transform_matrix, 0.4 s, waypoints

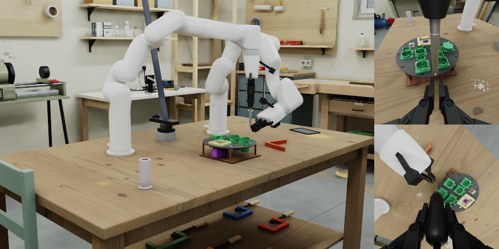R 439 123 289, 2 0 -100, 56 -83 2, 31. L 448 161 110, -23 -87 -44, -97 26 0, 8. Camera 1681 -1496 498, -70 69 -18, 70 72 0
right matrix: 0.826 0.564 0.024 0.439 0.564 -0.826 -0.003 0.123 0.018 0.016 -1.000 0.289; gripper: 0.031
left matrix: -0.112 -0.967 -0.230 0.448 -0.426 0.255 -0.868 0.161 0.898 0.001 -0.441 0.110; gripper: 0.008

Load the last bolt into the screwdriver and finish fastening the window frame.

right matrix: 0.826 0.564 0.023 0.420 0.564 -0.826 -0.003 -0.026 0.017 0.016 -1.000 0.280; gripper: 0.000
left matrix: -0.112 -0.967 -0.229 0.446 -0.427 0.254 -0.868 0.243 0.897 0.000 -0.441 0.195; gripper: 0.009
